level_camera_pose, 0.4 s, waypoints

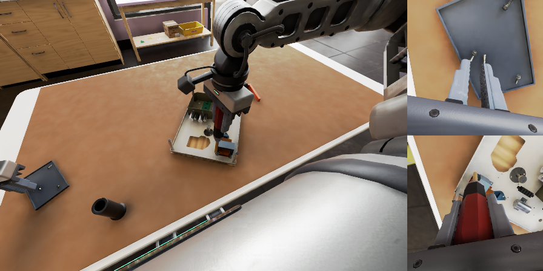R 45 287 249, -2 100 -1, -50 0 86, 31. L -553 453 126, 0 100 0, 95 0 30, 15. Base. Head -25 54. Camera 1248, 0 81 59, 100 0 0
R511572312498600499450500586031 L362613282500600500595500530015 B500500500 E500500

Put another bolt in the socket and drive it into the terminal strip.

R512573313497600498450500586000 L360614283500600500595500530000 E501500
